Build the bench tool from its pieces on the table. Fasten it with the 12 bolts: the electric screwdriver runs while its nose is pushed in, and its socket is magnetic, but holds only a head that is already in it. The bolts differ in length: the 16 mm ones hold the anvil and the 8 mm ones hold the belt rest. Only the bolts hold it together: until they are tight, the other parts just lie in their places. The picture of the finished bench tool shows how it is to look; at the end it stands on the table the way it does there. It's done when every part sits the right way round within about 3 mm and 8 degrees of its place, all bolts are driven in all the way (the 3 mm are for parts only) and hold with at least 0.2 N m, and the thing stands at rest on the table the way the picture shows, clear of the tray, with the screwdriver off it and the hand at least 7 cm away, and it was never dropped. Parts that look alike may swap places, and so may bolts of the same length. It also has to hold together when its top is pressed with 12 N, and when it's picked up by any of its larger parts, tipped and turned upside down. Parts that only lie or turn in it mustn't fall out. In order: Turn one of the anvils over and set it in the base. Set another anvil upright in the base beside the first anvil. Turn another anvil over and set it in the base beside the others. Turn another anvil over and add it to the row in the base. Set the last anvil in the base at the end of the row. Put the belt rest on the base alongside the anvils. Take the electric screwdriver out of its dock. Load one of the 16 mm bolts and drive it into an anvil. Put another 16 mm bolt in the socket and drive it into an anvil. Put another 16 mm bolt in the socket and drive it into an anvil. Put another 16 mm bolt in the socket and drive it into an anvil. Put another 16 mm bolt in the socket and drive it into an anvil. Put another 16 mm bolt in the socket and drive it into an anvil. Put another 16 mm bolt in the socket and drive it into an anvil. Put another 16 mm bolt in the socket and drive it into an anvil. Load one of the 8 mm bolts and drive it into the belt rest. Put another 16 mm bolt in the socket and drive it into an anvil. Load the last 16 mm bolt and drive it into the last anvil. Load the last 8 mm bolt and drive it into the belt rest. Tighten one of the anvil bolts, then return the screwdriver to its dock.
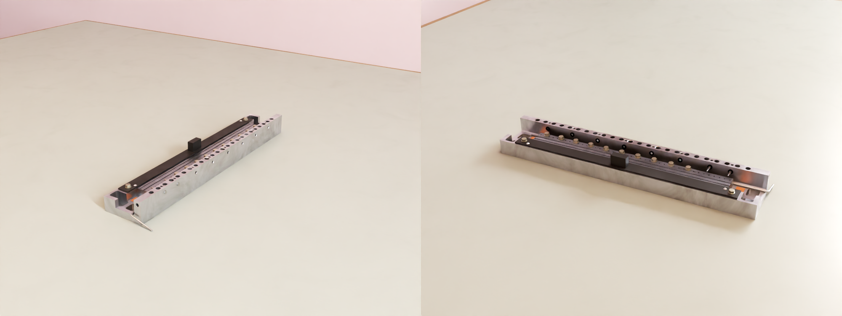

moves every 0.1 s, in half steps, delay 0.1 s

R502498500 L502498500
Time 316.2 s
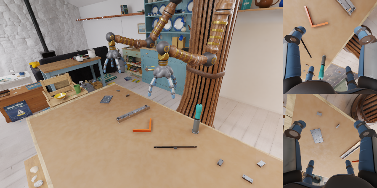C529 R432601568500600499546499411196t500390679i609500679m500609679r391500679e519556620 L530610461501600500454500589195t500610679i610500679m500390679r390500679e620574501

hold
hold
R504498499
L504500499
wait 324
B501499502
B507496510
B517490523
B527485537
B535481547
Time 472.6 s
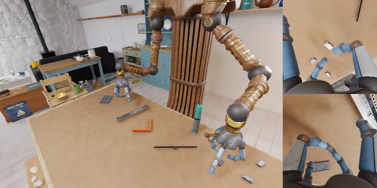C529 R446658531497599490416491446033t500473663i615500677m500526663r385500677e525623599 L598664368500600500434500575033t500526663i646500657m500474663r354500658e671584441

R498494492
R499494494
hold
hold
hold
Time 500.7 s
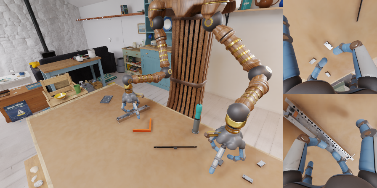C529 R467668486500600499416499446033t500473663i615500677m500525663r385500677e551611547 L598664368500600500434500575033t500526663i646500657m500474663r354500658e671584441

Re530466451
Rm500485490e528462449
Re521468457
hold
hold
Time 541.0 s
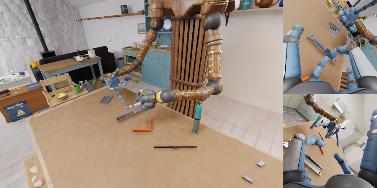C529 R451620504570500429429500430048t500466663i646500658m500533663r355500658e483608620 L485629463438544565471410533012t500516664i616500677m500484663r384500677e620615465

L444478581528498525500
L442478582528498525500
L443480578525498523500
L450482572523498520500
L458486562518498517500e477500509
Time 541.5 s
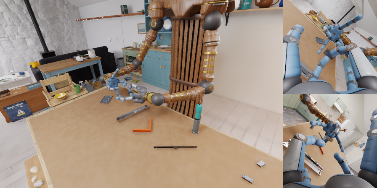C529 R451620504570500429429500430048t500466663i646500658m500533663r355500658e482608620 L469623483431515571490401511012t500515664i616500677m500484663r384500677e612619477

L466490550510498510500
L473496536503498505500
L479498527
L487500515
L495498505500500500500
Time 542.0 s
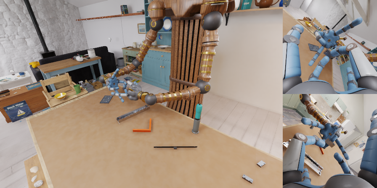C529 R451620504570500429429500430048t500466663i646500658m500533663r355500658e483608620 L458620497430500572500400500012t500515664i616500677m500484663r384500677e607618478

hold
L504498499
hold
hold
hold
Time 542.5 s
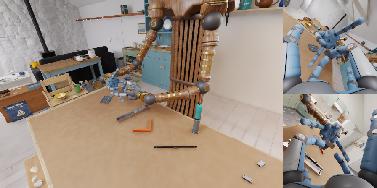C529 R451620504570500429429500430048t500466663i646500658m500533663r355500658e483608620 L457620498430500572500400500012t500515664i616500677m500484663r384500677e606618477

hold
hold
Lt500490491
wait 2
R506498499
R512498491498502498500 Lt500490492
R519500482497502497500
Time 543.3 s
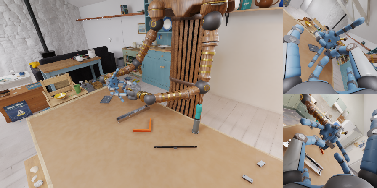C529 R451620504570500428428500430048t500466663i646500658m500533663r355500658e483608620 L457620498430500572500400500012t500515663i616500677m500483664r384500677e606618477

R521500481497502497500
R517498484e501502496
R514498489
R512498491
hold
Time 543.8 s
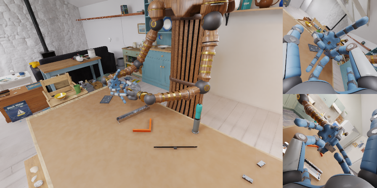C529 R455620500569497428428501431048t500466663i646500658m500533663r355500658e485610618 L457620498430500572500400500012t500515663i616500677m500483664r384500677e606618477

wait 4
Rt500502500m500498500
Rt500505500m500495500
hold
Rm500495500
Rt500502500m500495500
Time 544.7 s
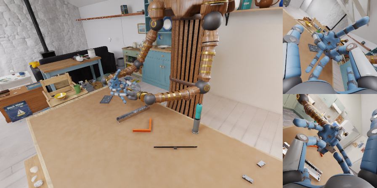C529 R456620499569497428428501431040t500470663i646500658m500530663r355500658e486610618 L457620498430500572500400500012t500515663i616500677m500483664r384500677e606618477

Rt500506500m500495500
Rm500495500 Lm501516488
Rt500505500m500500499
Rt500503497i499500501m500494496r501500500
Rt500506494i493500506m500488492r504500503
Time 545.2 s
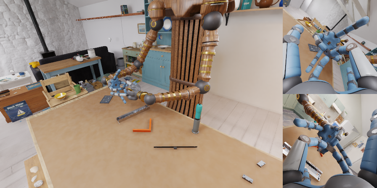C529 R455620499569497428428501431033t500474664i646500658m500526664r355500658e486610618 L457620498430500572500400500012t500515663i616500677m500483664r384500677e606618477

Rt500509492m500483489r507500506
Ri492500506r507500506
Ri492500506r506500504
Ri492500506r506500504
Ri492500505r505500503
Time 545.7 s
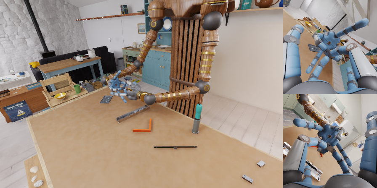C529 R456620499569497428428501431033t500474663i637500665m500526663r366500668e486610618 L457620498430500572500400500012t500515663i616500677m500483664r384500677e606618477

Ri492500505r507500504
Ri492500505r507500504
Ri492500505r507500504
Ri492500504r506500503 Lt500491493m500515489
Rr505500502 Lt500496497m500507495
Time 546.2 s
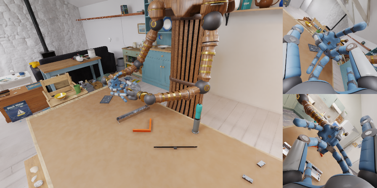C529 R456620499569497428428501431033t500474663i624500673m500526663r376500673e486610618 L457620498430500572500400500012t500515663i616500677m500483664r384500677e606618477

Ri496500502r504500502 Lt500501500m500499500
Ri496500502r504500502
Rr504500502 Lt500502500m500498500
Rr503500501 Lt500503500m500497500
Ri499500500 Lt500505500m500495500
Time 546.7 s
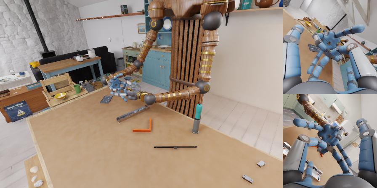C529 R456620499569497428428501431033t500474663i616500677m500526663r383500677e486610618 L457620498430500572500400500015t500517663i616500677m500482663r384500677e606618477

Lt500509500i514500492m500491500r485500492
Lt500511500i520500489m500490500r483500491
Li520500488r480500487
Li517500488r485500489
Li511500491r487500490
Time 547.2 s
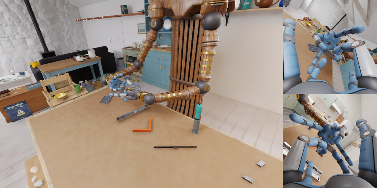C529 R456620499569497428428501431033t500474663i615500677m500526663r385500677e486610618 L457620498430500572500400500038t500529663i636500666m500471663r365500666e606618477

Li508500494
hold
Lr498500499
hold
hold
hold
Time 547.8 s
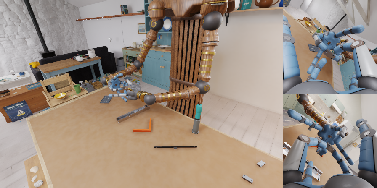C529 R456620499569497428428501431033t500474663i615500677m500526663r385500677e486610618 L457620498430500572500400500040t500530663i646500658m500470663r354500658e606618477

hold
Lr499500499
hold
hold
Lr498500498
Rt500511493
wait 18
R495498507 L512498491t500501500m500499500
R484498520 L524500479t500500499m500500499
R483506524508500507500 L539500463t500503500m500497500
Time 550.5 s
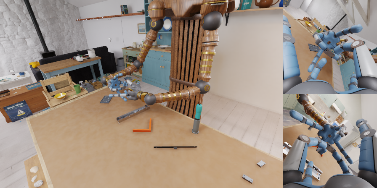C529 R455620500569497428428501431033t500474664i615500677m500526663r385500677e486610618 L457620498430501572500400500040t500530663i646500658m500470663r356500659e607618478

R494520520522500518500 L553498450498500500500t500500499m500499500
R511532506537500529500e481480537 L563498440488502501500t500503500m500497500
R529538492546502535500 L570500434476504501500e528498486
R537542484551502538500 L571500432464506502500
R541544479551502540500 L571500430453508500500t500499500
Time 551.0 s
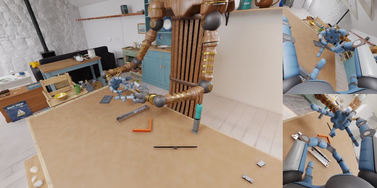C529 R455628503566528430427504432033t500474664i615500677m500526663r384500677e482606625 L471620484430507571500400510046t500533663i645500658m500468663r356500659e614620482

R539546480551504540500 L571502430449510499500t500499500
R541548479551504540500 L571502428447512499500e533482442
R541548479550504541500 L571502430447516499500
R543548479548506543500 L571502432447518499500t500501500m500501500r498500498
R543546479548506541500e439472435 L570502436451520498500t500501500m500502499e535472435
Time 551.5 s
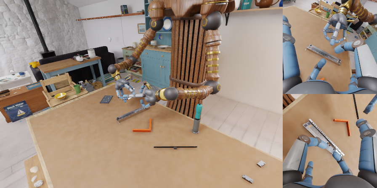C529 R465646497541581459422507438033t500474663i616500677m500526663r384500677e471599626 L492623462437543565504418558046t500533663i645500658m500467663r356500659e622617472

R540544477545506539500e457486413 L571504438452520496500t500497498i498500502m500507496r501500500
R538542478541506538500 L569506438454522493500t500493496i494500505m500511494r504500503
R537540480538506537500 L569504438454524493500t500492496i490500508m500512494r507500506
R528542486531506530500 L570502436454528493500t500496498m500506497r506500505e536458429
R519544492520504518500 L570502436455530491500t500504503i506500495m500492505r491500492
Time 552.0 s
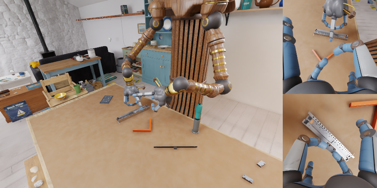C529 R474659493506600494417502444033t500474663i616500677m500526663r384500677e461595603 L511625445451571550516451586028t500526659i638500664m500479657r365500667e632610458

R508540498510502508500 L570502436457530489500r491500492
R502530502503500503500 L569502438459532488500t500504503i508500493r490500492e533448436
R501520504m501484490 L568504436460532486500t500501501m500497502r493500494
L567508433467530487500r493500494
L566514435473524489500i503500497e541446452
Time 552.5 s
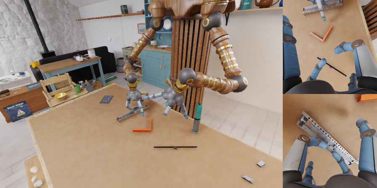C529 R475668492500600501416500446033t500474663i616500677m500526663r384500677e462596595 L531627426471591530540483590041t500531663i643500660m500470663r358500661e643598442

L564518435482516492500e554438454
L568518436488512492500t500499500i503500497m500502499
L570516436491510494500t500497498i501500499m500505497r501500501e542468487
L571516438491508496500t500494497i497500502m500509495r506500505
L570514436493506495500t500500501i505500496m500500501r500500499
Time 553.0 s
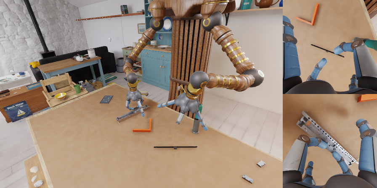C529 R475668492500600501416500445032t500474663i616500677m500526663r384500677e462596595 L548632409480596520551492586039t500530662i642500661m500471662r354500658e656586435

L571514438493506495500t500501501i505500495m500498502r498500498e534476495
L570514436491508494500t500502502m500496503
L568514436491508494500i505500496
L570514436493508495500
L572514436493508495500t500499500m500501500r501500501e525474495
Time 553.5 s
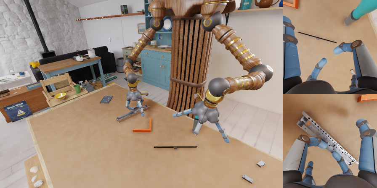C529 R475668492500600501416500445032t500474663i616500677m500526663r384500677e462596595 L570637389486598514558496582037t500529663i642500661m500472663r354500657e666580435

L571516438491508494500i504500496m500501500r501500500
L569518438491508494500r501500500
L570518434492506493500r499500499e516476490
L569516432492506493500t500499500i503500498m500501500r499500500
L568516436491508494500t500497499i501500499m500504498r501500502
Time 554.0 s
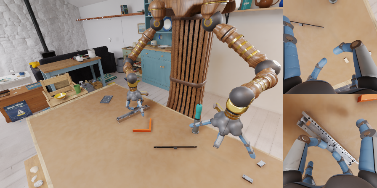C529 R475668492500600501416500445032t500474663i616500677m500526663r384500677e462596595 L590643370492599509564498577035t500528663i643500660m500473663r354500657e673574434

L569516438491508496500t500495497i497500503m500508496r507500506
L567516439493508495500t500500501i502500498m500500501r501500500e506478489
L567516439492508493500t500501501r498500498
L567514439491508494500t500502502
L560522444491506494500
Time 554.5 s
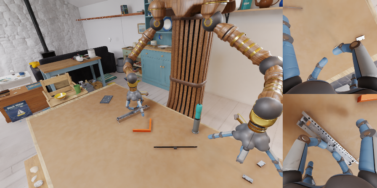C529 R475668492500600501416500445032t500474663i616500677m500526663r384500677e462596595 L609648352497600504570500572031t500526662i645500658m500475663r355500658e676568431

L546534457493506495500e489494488
L527544474495504497500
L512548489
L500544502
L497534505
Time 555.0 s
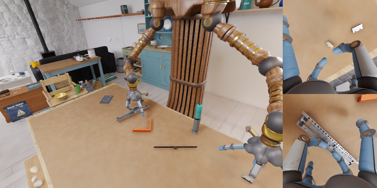C529 R475668492500600501416500445032t500474663i616500677m500526663r384500677e462596595 L618659343499600501573500569032t500526663i646500657m500474663r354500657e673568430

L499520504
L501506504
hold
hold
hold
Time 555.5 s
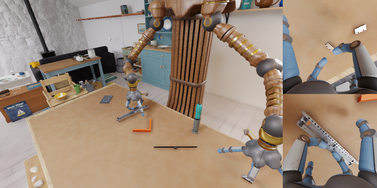C529 R475668492500600501416500445032t500474663i616500677m500526663r384500677e462596595 L618664343500600500572500569032t500526663i646500657m500474663r354500657e672571430

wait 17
R500502502
R500514502498500498500
R500524500496500499500
R500524500
R500520502
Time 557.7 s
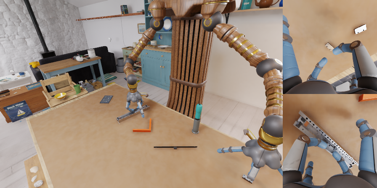C529 R475671492500600499416500445032t500474663i616500677m500526663r384500677e463597596 L618664343500600500572500569032t500526663i646500657m500474663r354500657e672571430

R500516502
R498512502
R499506504
R497502505
R497502503
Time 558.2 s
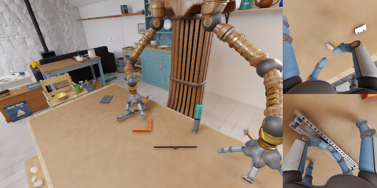C529 R475675492500600499416500445032t500474663i616500677m500526663r384500677e464598596 L618664343500600500572500569032t500526663i646500657m500474663r354500657e672571430

R497502503
R498502502
R498504502
hold
Rt500511492
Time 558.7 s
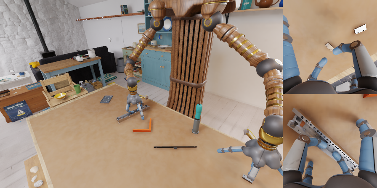C529 R475676492500600499416500445032t500474664i616500677m500526663r384500677e464598596 L618663343500600500572500569032t500526663i646500657m500474663r354500657e672571430

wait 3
Rt500509493m501487492
Rt500504497m500494497
Rt500499500m500501500
Rt500499500
Rt500498500m500503500
Rt500497500i502500499m500504501r498500499
Rt500495500i506500497m500507501r494500497
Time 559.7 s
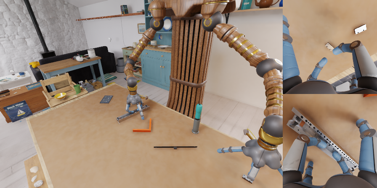C529 R475676492500600499416499445035t500472664i616500677m500526662r384500677e464598597 L618664343500600500572500569032t500526663i646500657m500474663r354500657e672571430

Rt500495500i516500491m500509501r484500491
Rt500497499i517500490m500508500r480500488
Ri516500490m500506500r480500487
Ri512500492r485500490
Ri510500493r491500493
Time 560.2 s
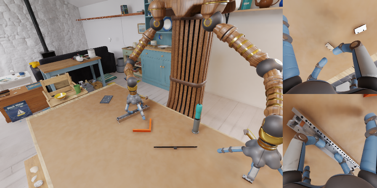C529 R475676492500600499416499445049t500467663i635500666m500535662r361500664e464598597 L618664343500600500572500569032t500526663i646500657m500474663r354500657e672571430

R500498502i508500493r495500496
R500490502i506500495m499500501
R501480504m500498501
R501466504m500497500e487488499
R500454502m500498500
